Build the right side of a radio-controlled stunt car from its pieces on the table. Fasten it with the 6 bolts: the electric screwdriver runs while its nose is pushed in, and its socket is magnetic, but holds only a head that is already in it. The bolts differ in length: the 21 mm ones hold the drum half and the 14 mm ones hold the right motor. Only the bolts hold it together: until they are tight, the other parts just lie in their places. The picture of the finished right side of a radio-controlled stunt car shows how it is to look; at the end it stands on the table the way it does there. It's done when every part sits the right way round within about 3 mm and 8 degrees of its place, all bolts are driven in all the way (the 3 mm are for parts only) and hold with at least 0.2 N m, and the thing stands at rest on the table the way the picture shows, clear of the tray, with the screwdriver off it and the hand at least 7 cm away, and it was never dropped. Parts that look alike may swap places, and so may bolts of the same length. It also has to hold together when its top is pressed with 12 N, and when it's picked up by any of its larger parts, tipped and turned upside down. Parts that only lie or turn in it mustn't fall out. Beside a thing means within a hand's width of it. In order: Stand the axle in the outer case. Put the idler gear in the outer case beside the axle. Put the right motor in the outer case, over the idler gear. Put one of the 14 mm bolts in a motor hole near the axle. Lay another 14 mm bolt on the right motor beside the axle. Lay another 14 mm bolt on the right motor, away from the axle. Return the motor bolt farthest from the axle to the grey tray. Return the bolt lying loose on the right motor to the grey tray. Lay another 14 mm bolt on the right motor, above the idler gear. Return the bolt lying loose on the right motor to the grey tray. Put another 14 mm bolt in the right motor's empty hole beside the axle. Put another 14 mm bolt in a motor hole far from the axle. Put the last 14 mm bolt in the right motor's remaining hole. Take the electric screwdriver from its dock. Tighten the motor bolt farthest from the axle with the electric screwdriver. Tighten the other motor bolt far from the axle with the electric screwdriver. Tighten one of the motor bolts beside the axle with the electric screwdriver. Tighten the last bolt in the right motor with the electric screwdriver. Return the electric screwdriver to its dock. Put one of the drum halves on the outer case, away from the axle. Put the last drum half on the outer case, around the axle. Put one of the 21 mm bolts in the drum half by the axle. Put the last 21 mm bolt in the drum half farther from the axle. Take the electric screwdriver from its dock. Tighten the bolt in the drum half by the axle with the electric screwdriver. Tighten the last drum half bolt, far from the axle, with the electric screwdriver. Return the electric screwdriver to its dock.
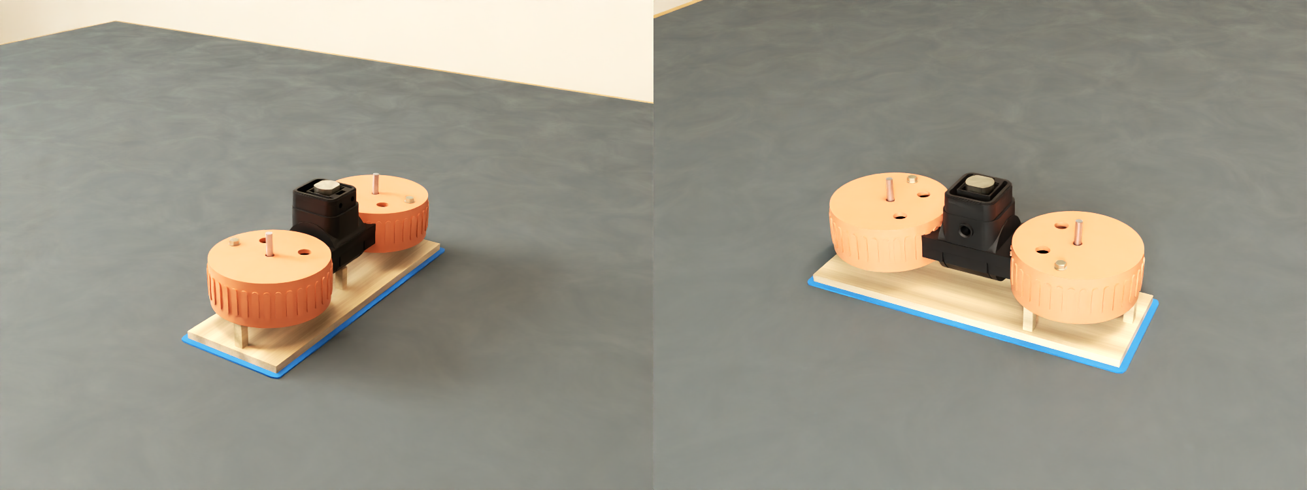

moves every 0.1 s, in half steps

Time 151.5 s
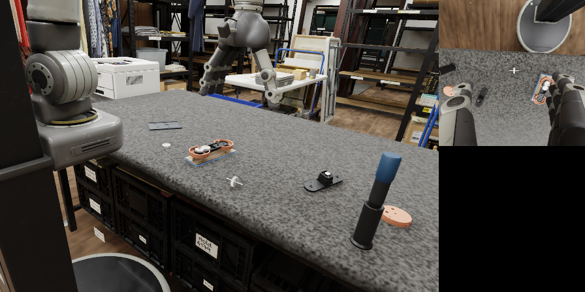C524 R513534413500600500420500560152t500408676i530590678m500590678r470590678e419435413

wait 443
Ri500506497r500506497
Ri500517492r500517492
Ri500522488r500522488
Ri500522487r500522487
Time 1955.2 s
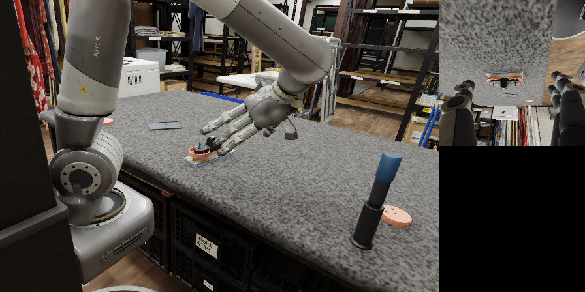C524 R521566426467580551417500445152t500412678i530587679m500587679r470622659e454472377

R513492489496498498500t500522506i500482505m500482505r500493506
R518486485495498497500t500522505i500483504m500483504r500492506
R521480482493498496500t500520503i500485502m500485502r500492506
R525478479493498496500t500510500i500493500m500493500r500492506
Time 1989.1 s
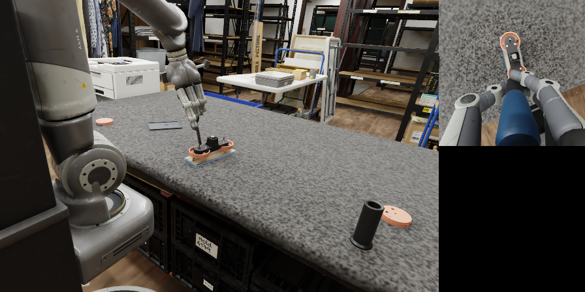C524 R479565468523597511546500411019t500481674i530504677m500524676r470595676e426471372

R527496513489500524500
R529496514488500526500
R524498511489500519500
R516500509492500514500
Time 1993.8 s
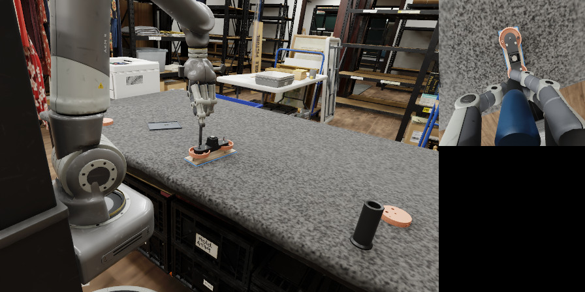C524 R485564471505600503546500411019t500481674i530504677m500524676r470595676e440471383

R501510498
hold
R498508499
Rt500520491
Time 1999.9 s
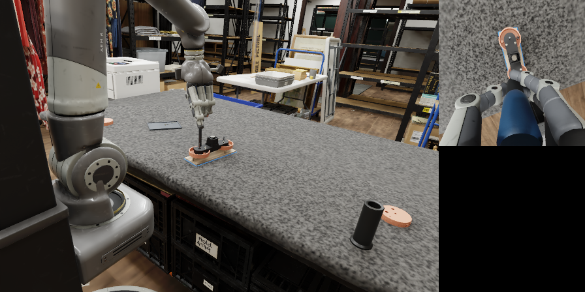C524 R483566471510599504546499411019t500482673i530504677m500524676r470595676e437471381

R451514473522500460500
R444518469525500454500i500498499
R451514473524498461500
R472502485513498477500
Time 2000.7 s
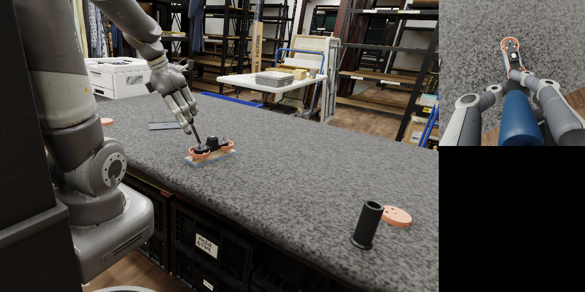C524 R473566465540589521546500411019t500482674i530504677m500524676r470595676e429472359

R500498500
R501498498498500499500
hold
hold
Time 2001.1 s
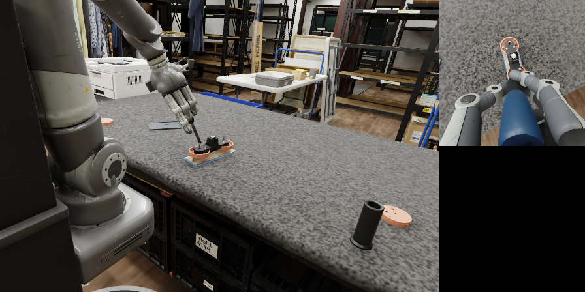C524 R473566465541589520546499411019t500482674i530504677m500524676r470595676e429472360

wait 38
R500498500
R503492504498496504500
R508484507496492507500
R517476511492486514500
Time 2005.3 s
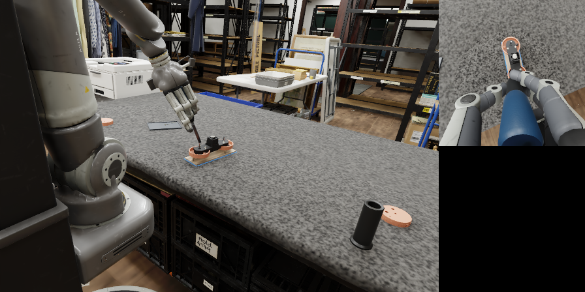C524 R474565466538590520548499412019t500482674i530504677m500524676r470595676e429472360

R521470516488478521500
R527462522484472525500
R532458524479466525500
R534460525478460524500
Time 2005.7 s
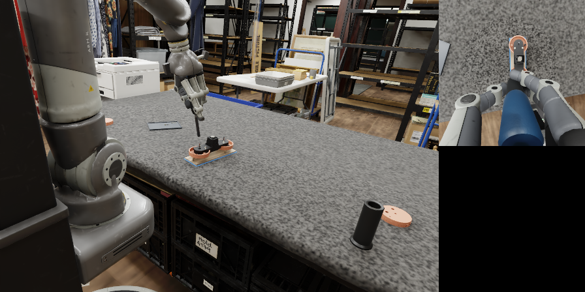C524 R479557470518597514566499425019t500482674i530504677m500524676r470595676e434470369

R536464522479456522500i500498499
R537470516481452517500
R537476511483446511500
R536482501488440505500
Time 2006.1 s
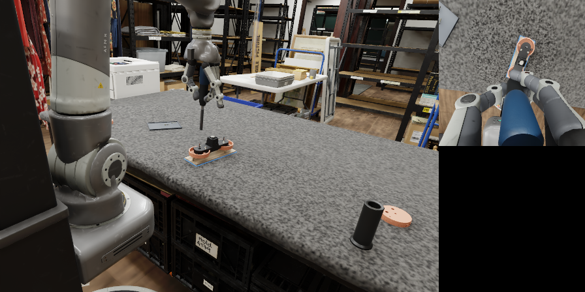C524 R487550474501600502589500454019t500482674i530504677m500524676r470595676e441471385

R533488493495438502500
R531492485500436500500
R529498484503436499500
R528508479507438499500
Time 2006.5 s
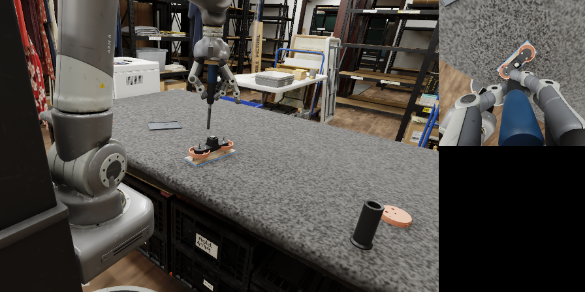C524 R494549471500600501600500501019t500482674i530504677m500524676r470595676e442472387

R524514472511440501500
R522522464516444504500
R519530458521446507500
R513536455524452511500
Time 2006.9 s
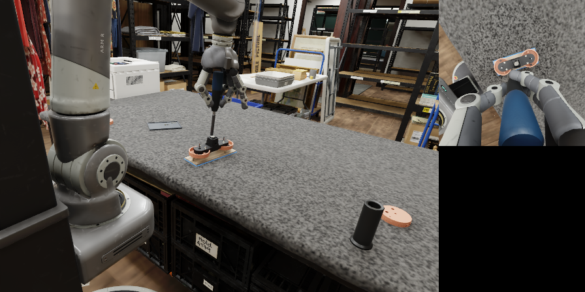C524 R499555464494599512590501544019t500482674i530504677m500524676r470595676e441471381

R510536457523460513500
R508534465518470510500
R505526473512478507500
R501516485506486506500
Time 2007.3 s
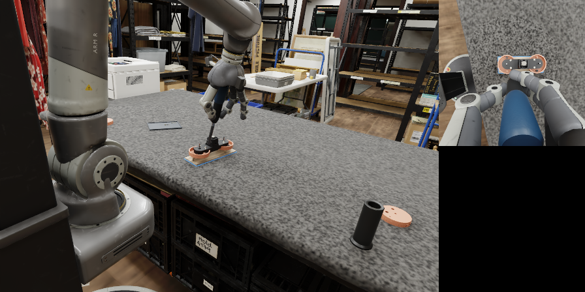C524 R500562457482596523576499565019t500482674i530503677m500524676r470595676e441471378

R501508494
R501502498
R498500499500500500500
R500498500
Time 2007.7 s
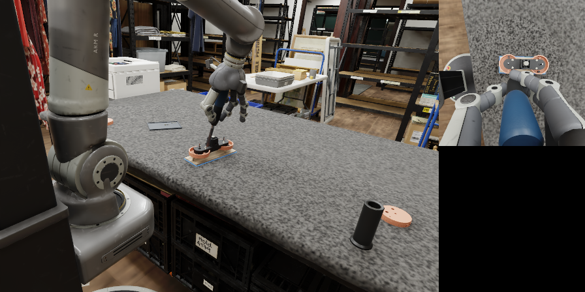C524 R500564456480595523574500567019t500482674i530503676m500524676r470595676e442471379

R500498500
hold
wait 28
Ri500499500
hold
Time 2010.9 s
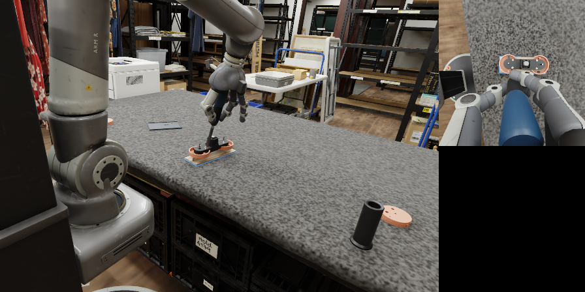C524 R500564456480595523574500567019t500482674i530504677m500524676r470595676e442471379

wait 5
Ri500498499
hold
hold
hold
R497498501
R495500502501500498500
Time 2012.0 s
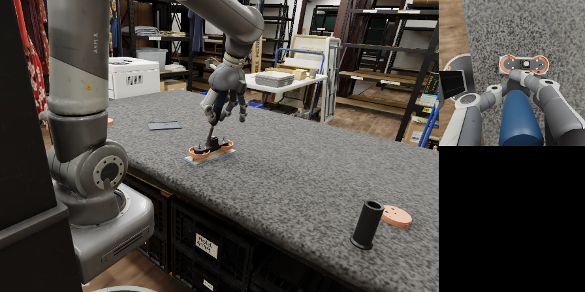C524 R500564456480595523574500567019t500482674i530503677m500524676r470595676e442471379

R491502504
R493502505501500498500
R496502503
R497502501
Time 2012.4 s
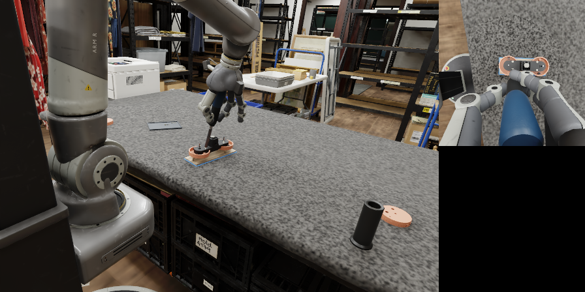C524 R499565457481595523574499567019t500482674i530503677m500524676r470595676e441471378

hold
R500502500
hold
R498500499
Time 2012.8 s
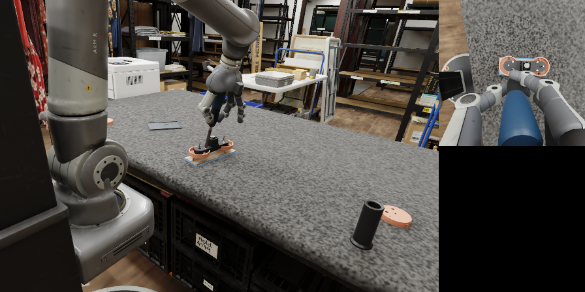C524 R499565457481595523574499567019t500482674i530503677m500524676r470595676e441471378

R497498501
hold
R498500504
R496500503
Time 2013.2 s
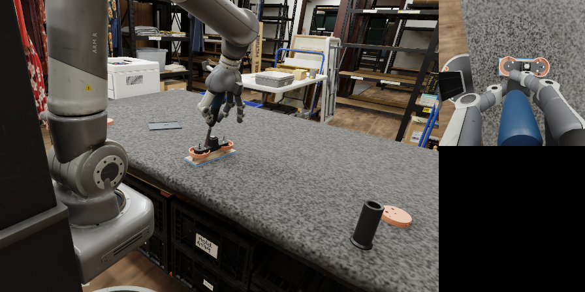C524 R498565457481595523574498567019t500482674i530503677m500524676r470595676e441471378

R496500503499500497500
R494496506496500495500
R489494512489500492500
R485494519483500486500
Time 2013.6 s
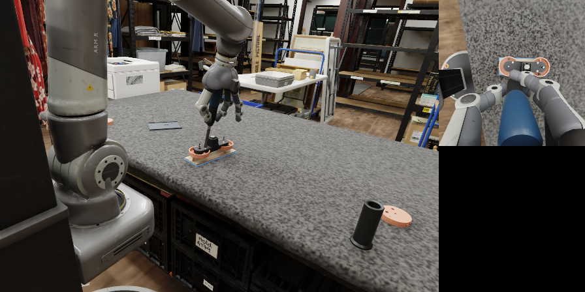C524 R496565459486597518574498567019t500482674i530503677m500524676r470595676e440471378

R481494522480500482500
R481496522480500482500i500499500
R484496516485500485500
R490498510491500491500
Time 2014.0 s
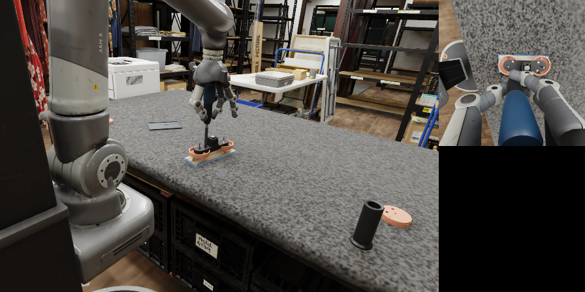C524 R493564463498600505574498567019t500482674i530504677m500524676r470595676e440471380

R495498504
hold
hold
hold
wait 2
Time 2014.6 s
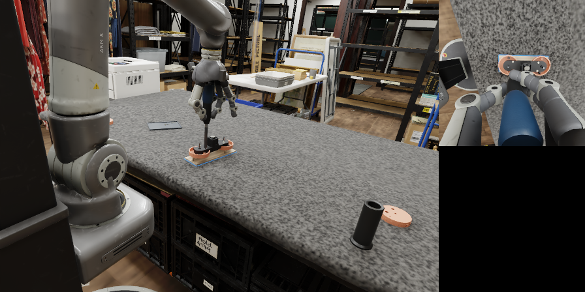C524 R493564463499600505574498567019t500482674i530504677m500524676r470595676e440471381

hold
hold
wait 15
Ri500498499
hold
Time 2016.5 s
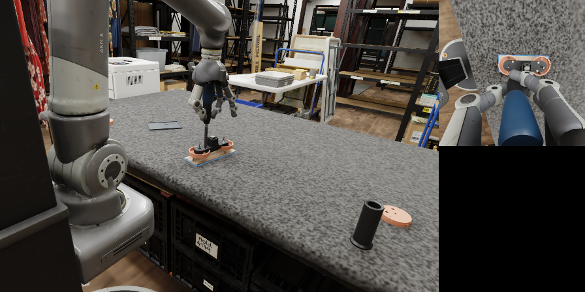C524 R493564463499600505574498567019t500482674i530503677m500524676r470595676e440471381

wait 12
R500500500
R500502500
R501504498
R501506498
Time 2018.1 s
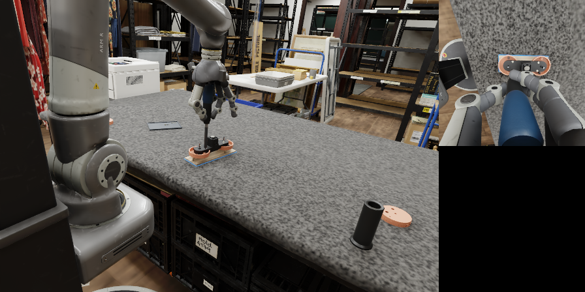C524 R493564463499600505574498567019t500482674i530503676m500524676r470595676e440471381

R501508498i500499500
R501510498
hold
R500508500
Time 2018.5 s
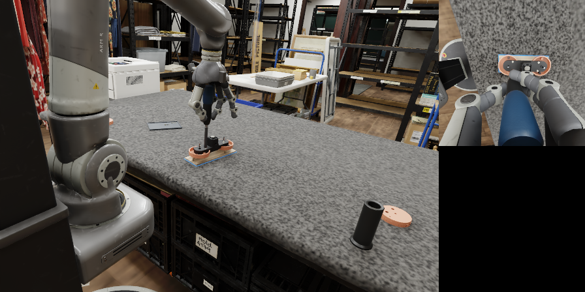C524 R493565463499600505574498567019t500482674i530503676m500524676r470595676e440471381

hold
hold
hold
R503508499
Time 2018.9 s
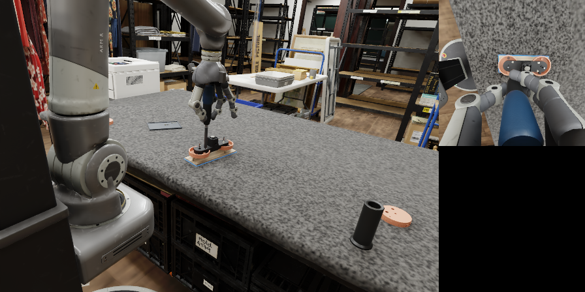C524 R493565463499600505574498567019t500482673i530503676m500524676r470595676e440471381

hold
hold
hold
R500508500
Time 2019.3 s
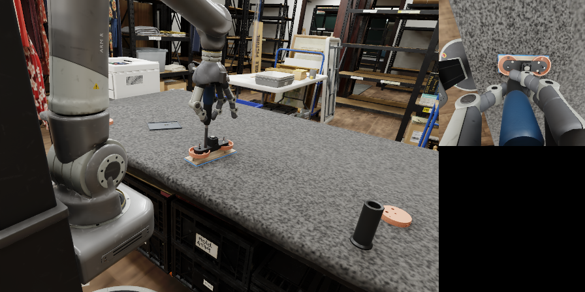C524 R493565463499600505574498567019t500482673i530503676m500524676r470595676e440471381

hold
hold
R501508498
hold
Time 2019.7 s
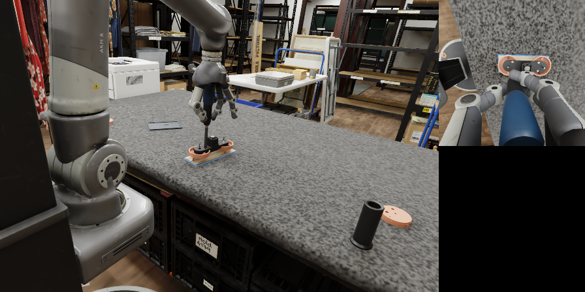C524 R493565463499600505574498567019t500482673i530503676m500524676r470595676e440471381

hold
R500508500
hold
hold
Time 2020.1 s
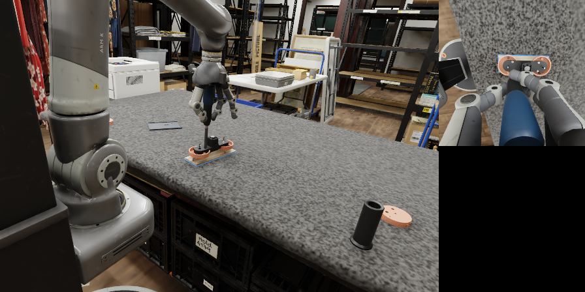C524 R493565463499600505574498567019t500482673i530503676m500524676r470595676e440471381

hold
hold
R500508500
hold
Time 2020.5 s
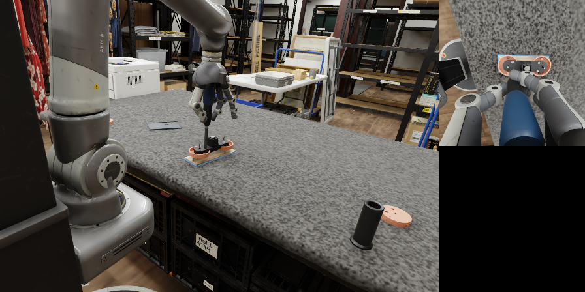C524 R493566463499600505574498567019t500482673i530503676m500524676r470595676e440471381

hold
R499508497
hold
hold
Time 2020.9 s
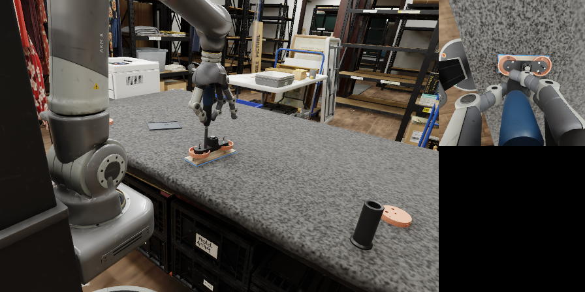C524 R493566463499600505574497567019t500482673i530503676m500524676r470595676e440471381

R500508500
hold
R500508500
hold
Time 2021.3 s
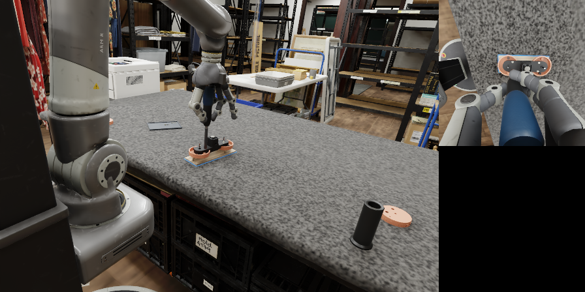C524 R493566463499600505574498567019t500482673i530503676m500524676r470595676e440471381

hold
hold
hold
hold
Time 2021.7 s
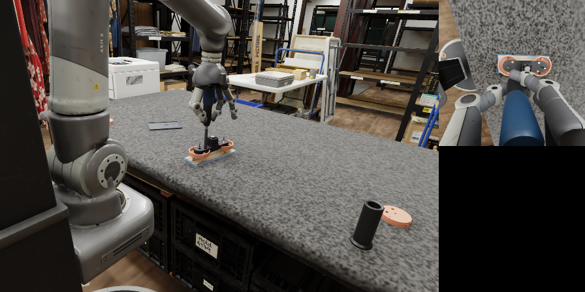C524 R493566463499600505574498567019t500482673i530503676m500524676r470595676e440471381

R500508500
hold
hold
hold
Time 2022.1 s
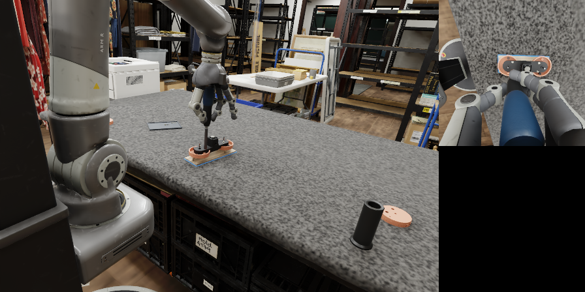C524 R493566463499600505574498567019t500482673i530503677m500524676r470595676e440471381

Rt500520491
hold
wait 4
R501506498
R501504498
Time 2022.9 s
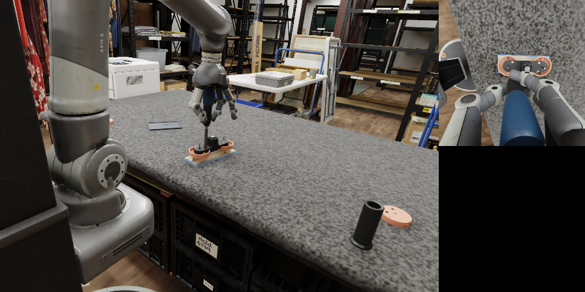C524 R493566463499600505574498567019t500482673i530503677m500524676r470595676e440471381

R503502495503500504500
R509502487509500509500
R519502478515500515500
R524506472522500521500
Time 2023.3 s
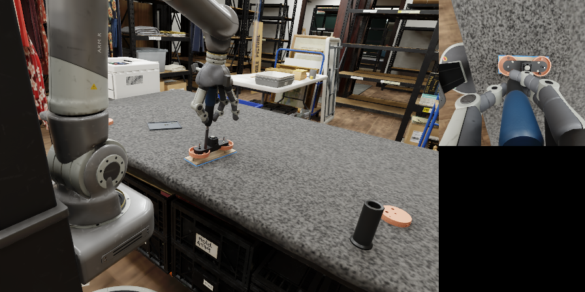C524 R495566461492599512574498567019t500482673i530503677m500524676r470595676e440471379

R528510470526500523500
R529514468526500523500
R524510472522500521500
R518500480516500516500
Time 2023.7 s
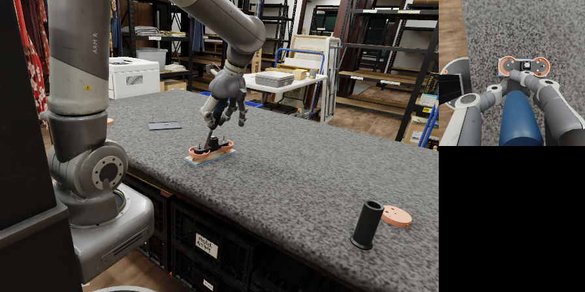C524 R500568455475592530575498567019t500482674i530503677m500524676r470595676e443471379

R511492488511500508500
R503486495
R501488498
hold
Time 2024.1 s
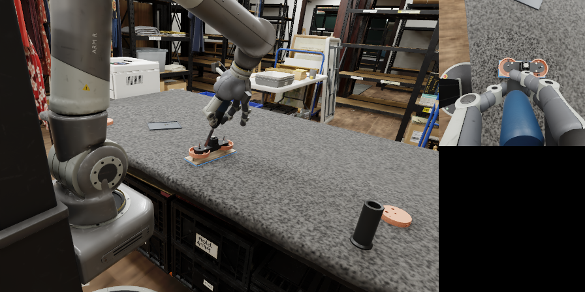C524 R502566454472589535575498567019t500482674i530503677m500524677r470595676e443471379

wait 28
Ri500498499
hold
hold
hold
hold
hold
hold
hold
hold
hold
hold
hold
hold
R500496500
R502492501
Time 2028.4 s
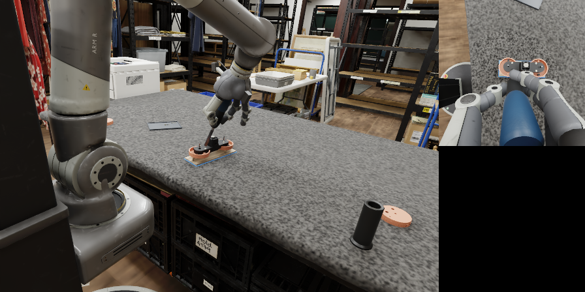C524 R502566454472590534575498566019t500482674i530503677m500524677r470595676e443471379

R506484506498500499500
R514478517496500498500
R523474529495500497500
R532476541492502493500
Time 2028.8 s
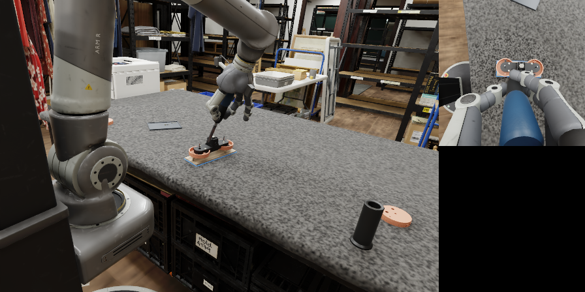C524 R505561457473591532575499567019t500482674i530503677m500524677r470595676e445471382

R539482549491502491500
R539494549491500491500
R536506543492500493500
R530512532494500494500e517512544
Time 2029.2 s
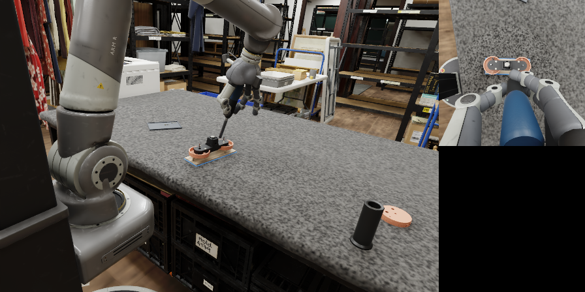C524 R513560468478594526575499566019t500482674i530503677m500524677r470595676e451473392

R522516521497500494500
R509512512
R504506505
hold
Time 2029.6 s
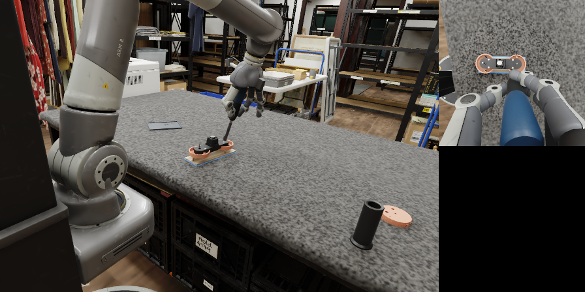C524 R516563471481595524575498566019t500482674i530503677m500524677r470595676e453475397

R500500500
hold
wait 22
Ri500499500
hold
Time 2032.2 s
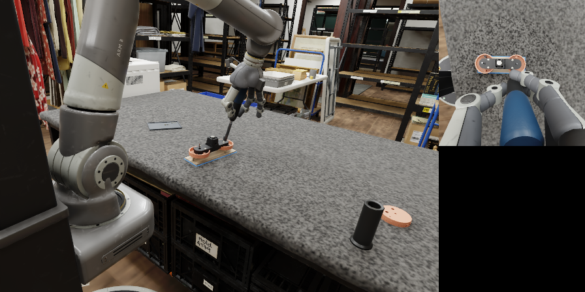C524 R516563471481595524575498566019t500482674i530503677m500524677r470595676e452475397

hold
Ri500498499
hold
hold
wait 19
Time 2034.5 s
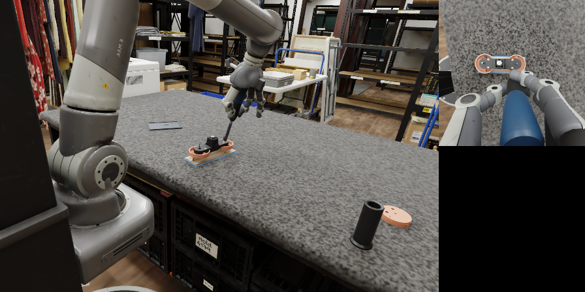C524 R516563471481595524575498566019t500482674i530503677m500524677r470595676e452475397

R497500501498502499500
R494500503
R493502505
R494504506501500498500
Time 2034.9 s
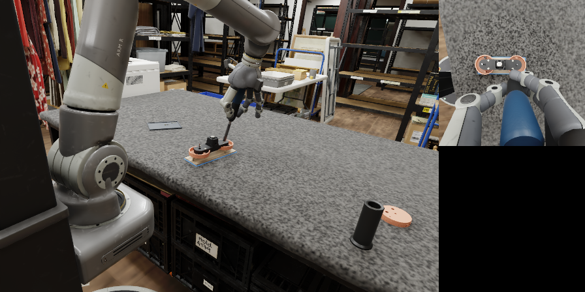C524 R515564472482595524575498566019t500482674i530503677m500524677r470595676e452475397

R495504504
hold
R500500500
hold
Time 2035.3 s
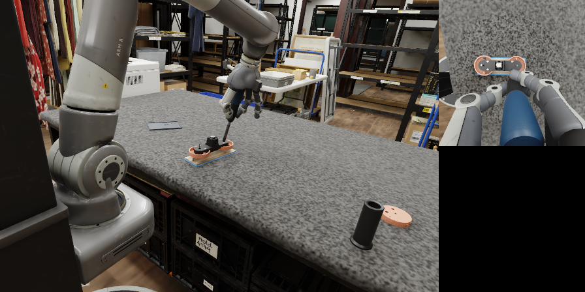C524 R515565472482595524575498566019t500482674i530503677m500524677r470595676e452475396

R500500500
R500500500
R499500502
hold
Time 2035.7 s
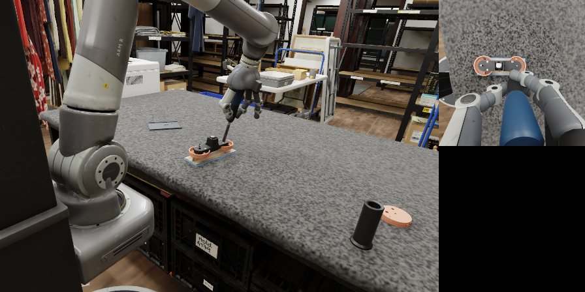C524 R515565473482595524575498566019t500482674i530503677m500524676r470595676e452475397

R499498502
R499498502
R496498503498500499500
R494498506496500495500
